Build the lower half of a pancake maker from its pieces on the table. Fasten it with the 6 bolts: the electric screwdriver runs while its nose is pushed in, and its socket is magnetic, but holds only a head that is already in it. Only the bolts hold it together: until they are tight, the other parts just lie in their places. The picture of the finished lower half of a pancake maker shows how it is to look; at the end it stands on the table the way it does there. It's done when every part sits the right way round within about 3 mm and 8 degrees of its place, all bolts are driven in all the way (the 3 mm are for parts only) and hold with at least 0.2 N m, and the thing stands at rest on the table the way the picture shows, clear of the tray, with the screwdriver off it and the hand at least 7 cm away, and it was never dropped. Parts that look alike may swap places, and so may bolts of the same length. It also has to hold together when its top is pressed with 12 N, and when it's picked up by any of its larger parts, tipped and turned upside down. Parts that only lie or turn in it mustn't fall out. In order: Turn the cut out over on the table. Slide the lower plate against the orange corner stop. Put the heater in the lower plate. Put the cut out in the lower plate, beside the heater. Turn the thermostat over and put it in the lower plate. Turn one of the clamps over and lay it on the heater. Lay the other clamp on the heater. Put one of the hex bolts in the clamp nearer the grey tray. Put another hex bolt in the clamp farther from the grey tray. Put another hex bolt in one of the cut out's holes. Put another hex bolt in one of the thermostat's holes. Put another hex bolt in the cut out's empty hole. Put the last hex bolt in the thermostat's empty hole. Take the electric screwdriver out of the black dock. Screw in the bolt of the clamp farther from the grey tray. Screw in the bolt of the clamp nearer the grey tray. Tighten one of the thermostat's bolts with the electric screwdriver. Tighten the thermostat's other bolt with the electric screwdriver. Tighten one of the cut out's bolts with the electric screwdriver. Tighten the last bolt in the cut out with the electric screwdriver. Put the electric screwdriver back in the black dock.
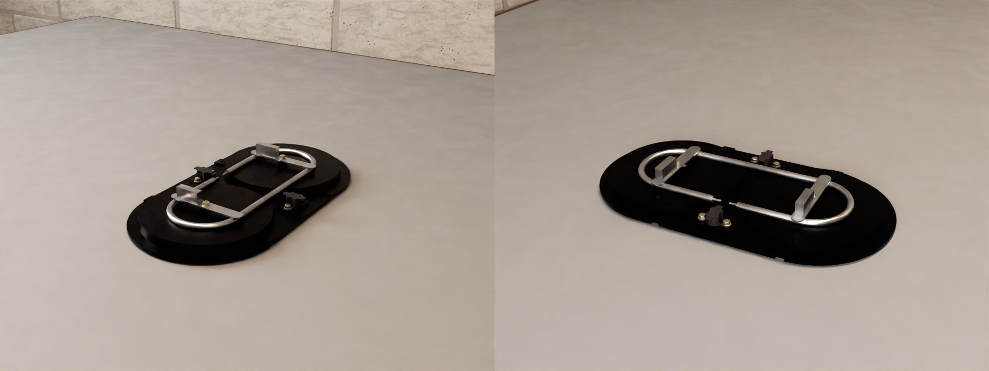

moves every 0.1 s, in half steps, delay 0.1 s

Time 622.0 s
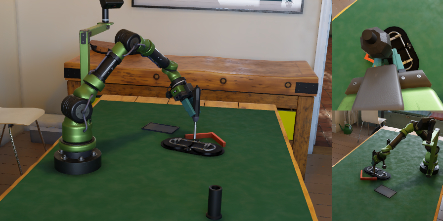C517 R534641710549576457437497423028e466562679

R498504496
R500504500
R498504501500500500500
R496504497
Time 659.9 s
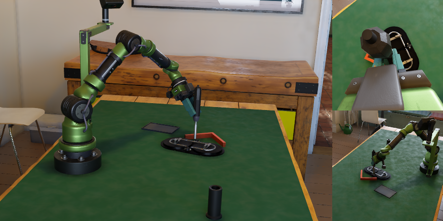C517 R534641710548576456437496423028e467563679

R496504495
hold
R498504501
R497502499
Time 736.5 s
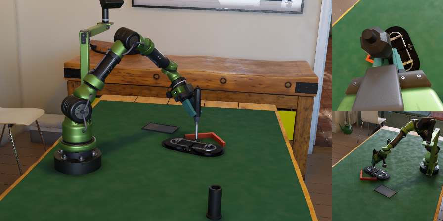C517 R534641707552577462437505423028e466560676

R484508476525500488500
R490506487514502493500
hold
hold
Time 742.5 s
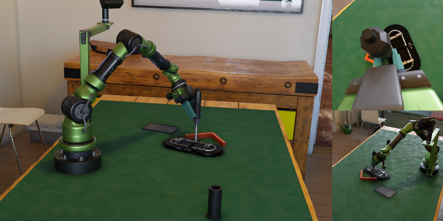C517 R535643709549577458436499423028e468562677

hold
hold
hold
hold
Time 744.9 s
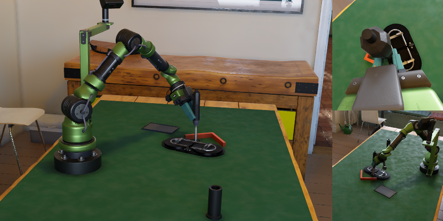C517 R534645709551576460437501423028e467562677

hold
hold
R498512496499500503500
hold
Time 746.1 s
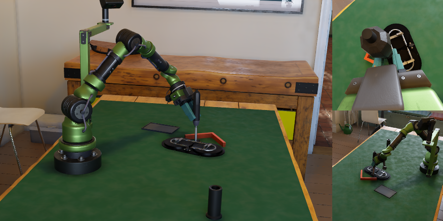C517 R534645709551576460437501422028e467562676

hold
hold
hold
hold
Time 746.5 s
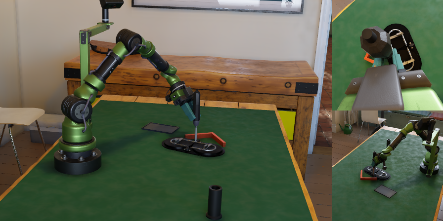C517 R534645709551576460437501422028e467562676

hold
hold
hold
hold
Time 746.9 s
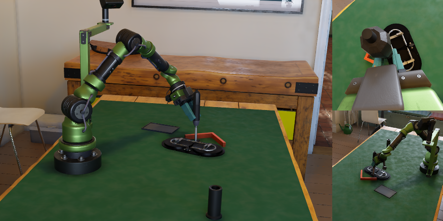C517 R534645709551576460437501422028e467562676

hold
hold
hold
hold
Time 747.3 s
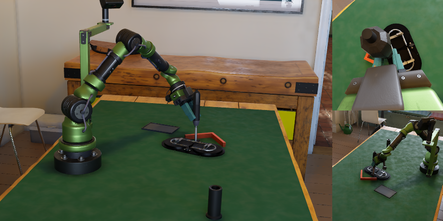C517 R534645709551576460437501422028e467562676

hold
hold
hold
hold
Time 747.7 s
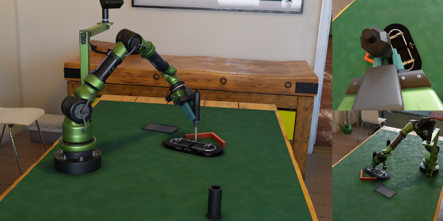C517 R534645709551576460437501422028e467562676

hold
R499508498
R501502497
R495500498499500494500
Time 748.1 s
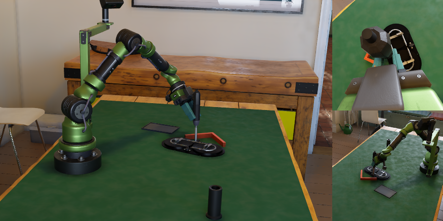C517 R534644709551576460437501423028e467562676

R488498497501498484500
R479500497502496472500
R473502495503496465500
R471506496502496462500
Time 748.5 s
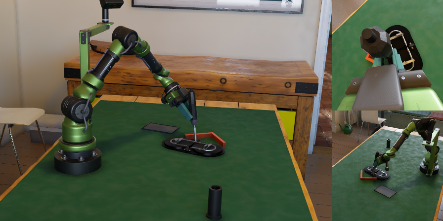C517 R531644709562569462439511421028e464559676

R470510497503496459500
R474508497503496463500
R479504497502498472500e494506516
R484494499501500484500
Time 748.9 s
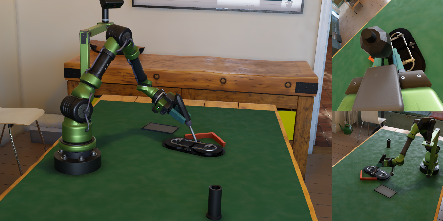C517 R525646708579550466448528420028e458558681

R487488500e501496493
R493488499
R497494499
hold
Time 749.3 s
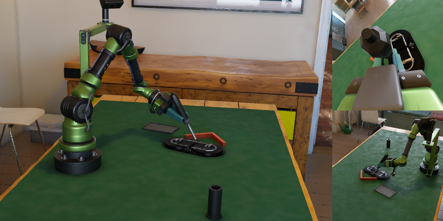C517 R523644707582547466449531420028e458558680

hold
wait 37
R502496499501500502500
R506490499501500506500
R519484498499502516500
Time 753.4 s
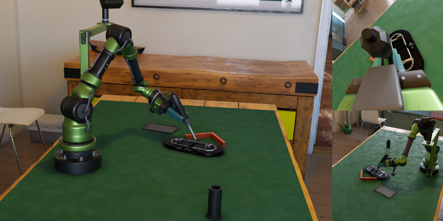C517 R523644707581548466448530420028e458557680

R533482495497504526500
R548480493497504535500
R557480493497504541500
R556484496496504539500
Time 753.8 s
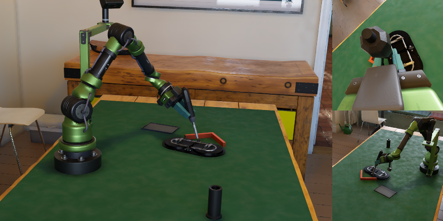C517 R531640706568563463441517421028e460556675

R547490500496504533500
R533494500498502523500
R520496500500500513500
R508498498
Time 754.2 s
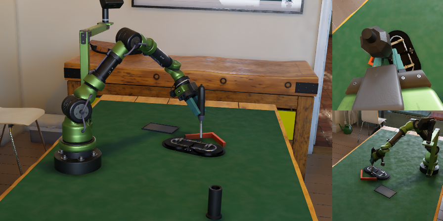C517 R539638706551576460437502423028e467560673

hold
R500498500500500500500
hold
hold
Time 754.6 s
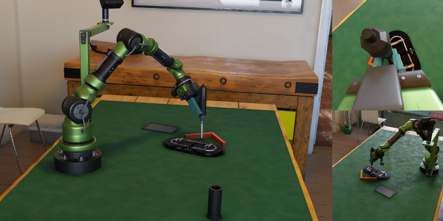C517 R540638706550577460437501422028e468561673

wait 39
R496502495503500496500
R489510485513500490500
R483516477523500483500
R482520475526500479500
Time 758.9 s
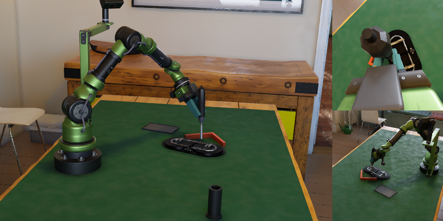C517 R539640704554576465437509423028e467559671

R484516481521500483500
R491508491512502492500
hold
hold
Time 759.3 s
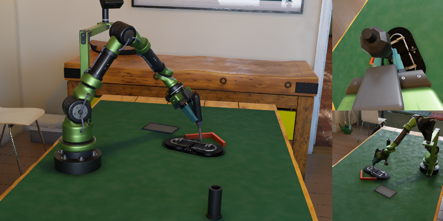C517 R536643701561575475439525425028e462554666

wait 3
R498500501
R498504501
R497504499
R498502496
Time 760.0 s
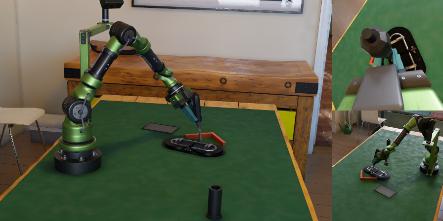C517 R536643701561575474438525425028e463554666

R494504492506500495500
R489506485515500489500
R485510483518500487500
R486510484516500488500
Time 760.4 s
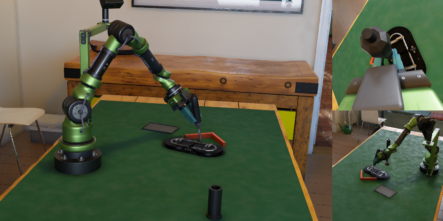C517 R535644699565573478440532427028e461552664

R491508491510500493500
hold
hold
hold
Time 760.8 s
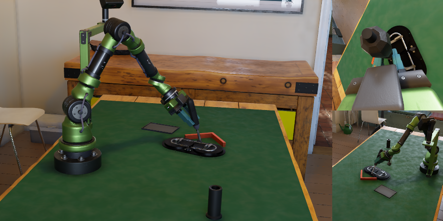C517 R533645697569571484442541430028e458550662

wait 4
R499500503
R498494501
R498488501
R504484505495498504500
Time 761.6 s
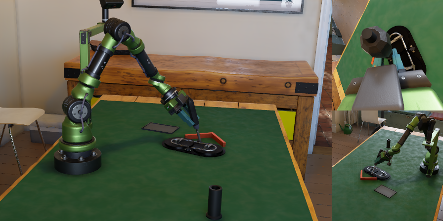C517 R533645697569571484441540430028e458550662

R510484511490500507500
R514484516487500510500
R513482518485500511500
R513484514486500509500
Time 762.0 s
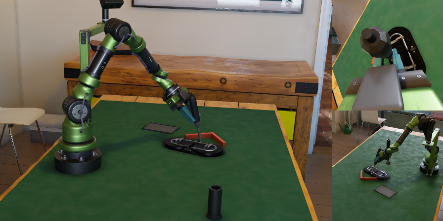C517 R534642699565573480440533427028e459551663

R509488509489500505500
R506494504495500503500
hold
hold
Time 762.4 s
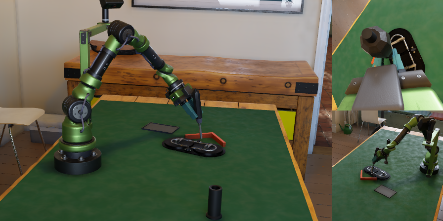C517 R536640701561575474438525425028e461553665

hold
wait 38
R501498502498500501500
R507502506493500508500
R512506512484500514500
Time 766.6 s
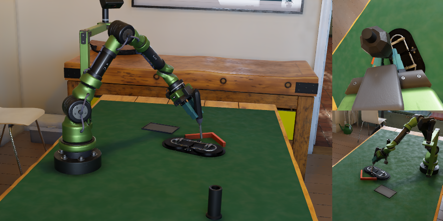C517 R536640701561575474438524425028e461553665

R517508516482498517500
R515510517481498516500
R509506509489500510500
hold
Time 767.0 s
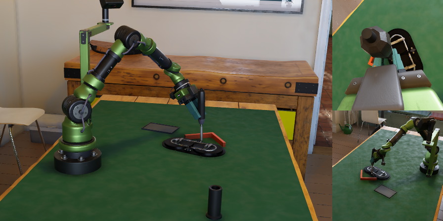C517 R539642704552578465437507423028e467559671

R500498500500500500500
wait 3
R500500500
R501504502
hold
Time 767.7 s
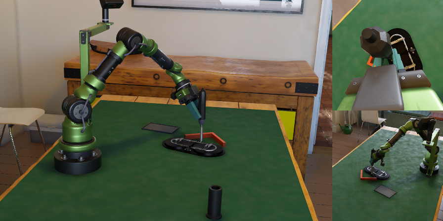C517 R540642704551578464437505423028e468560672

R498500501
R496502491507500497500
R492502479517500494500
R492504473526502494500
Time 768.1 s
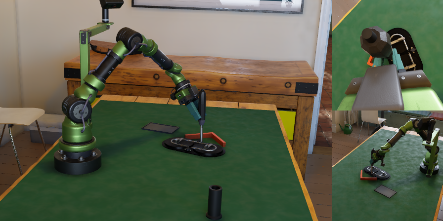C517 R539642704552578465437508423028e468559671

R492506473530502493500e483472450
R493506481522502494500
hold
hold
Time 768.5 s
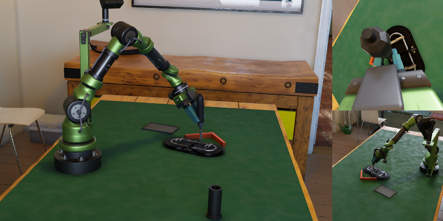C517 R538643699555581480437525427028e464553661

R500502500500500500500
hold
hold
hold
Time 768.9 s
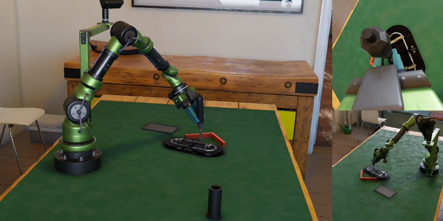C517 R538644699556581480436526427028e464553661

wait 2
R499494498
R498488496
R503484501496500500500
R503488507492500502500
R506490513486498504500
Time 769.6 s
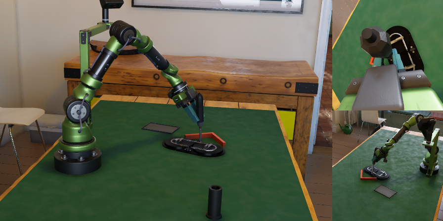C517 R538642698555581479437525427028e463553661

R508490516482498504500
R509490518480500505500
R508488521480500505500
R506490517484498503500
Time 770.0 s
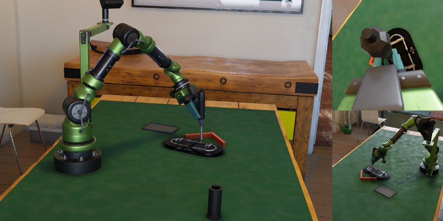C517 R539640702552580470436514424028e466556666

R502492513488498503500
R501496506
hold
R500498500499500498500
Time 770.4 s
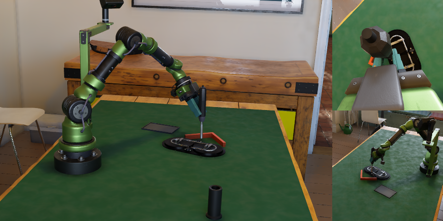C517 R540639704551578464437505423028e468559670

hold
hold
hold
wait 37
R505502506493500503500
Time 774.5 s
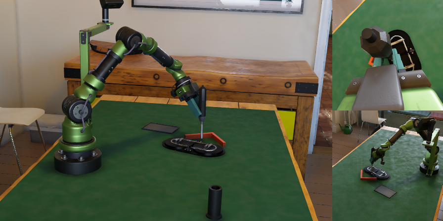C517 R540639704551578463437505423028e468559670

R509508515484500508500
R511514524478500510500
R510514526476500511500
R507510519481500507500
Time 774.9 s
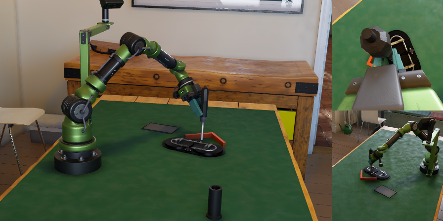C517 R542641708546576454437492423028e471565676

R502504510490500502500
hold
hold
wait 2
R500500500
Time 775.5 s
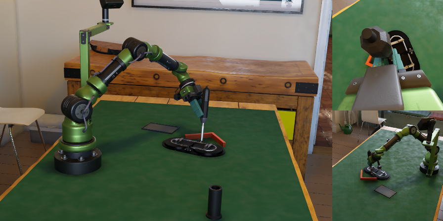C517 R542642710544574449437485424028e472570682

R498502501
R497506499
R496506497
R496502495502500499500
R491502486513500494500
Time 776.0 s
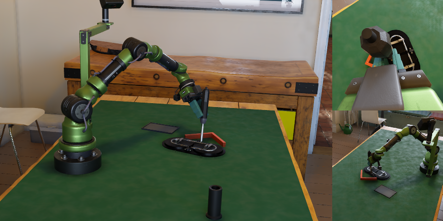C517 R542643710545574449437486424028e472570682

R490500478523500487500
R485500474524500486500
R486500476523500487500
hold
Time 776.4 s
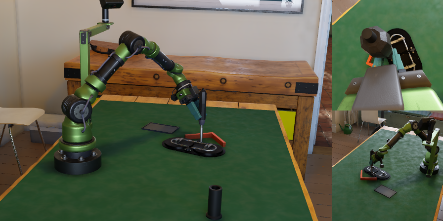C517 R540643706551577460437501422028e469562674

hold
R500500500498500501500
R499500498500500500500
hold
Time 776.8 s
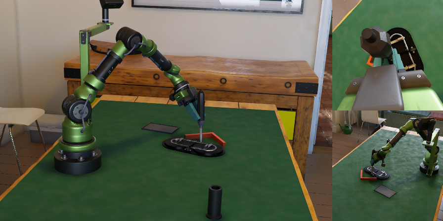C517 R539643704553577465437508423028e468559671

hold
hold
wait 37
R500500500
R503502505493500503500
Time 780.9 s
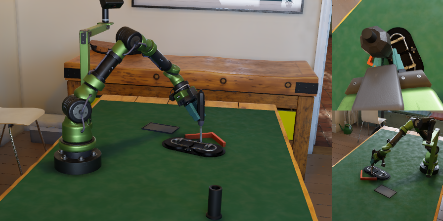C517 R539643704553577465437509423028e468559671

R506504513486500509500
R504508509486500507500
R501514502
R499514498
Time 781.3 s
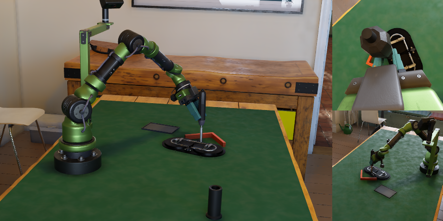C517 R540644706551576460437501422028e469562674

hold
R498510496
hold
R500512496
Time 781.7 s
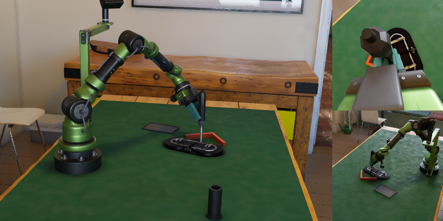C517 R540644706551576460437501422028e470563675

hold
hold
hold
hold
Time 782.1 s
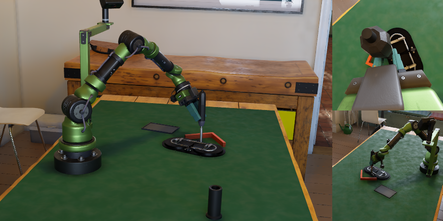C517 R540644706551576460437501422028e470563675

hold
hold
R500512496
hold
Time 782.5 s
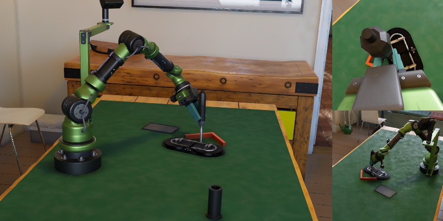C517 R540644706551576460437501422028e470563675

hold
R500512496
hold
R500514496
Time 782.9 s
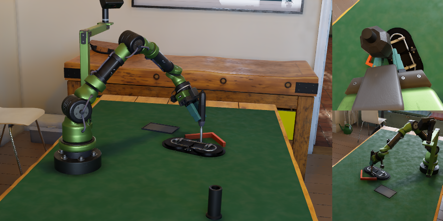C517 R540644706551576460437501422028e470563675

hold
hold
R500512496
hold
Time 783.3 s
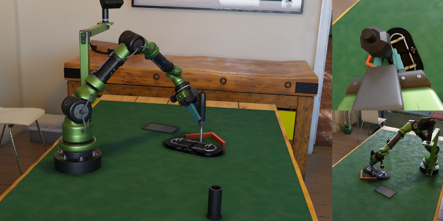C517 R540645706551576460437501422028e470563675

hold
hold
hold
hold
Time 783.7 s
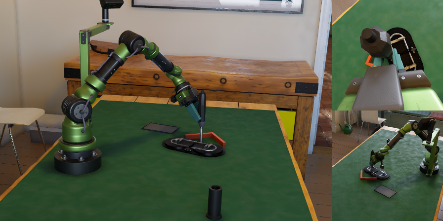C517 R540645706551576460437501422028e470563675

hold
hold
hold
hold
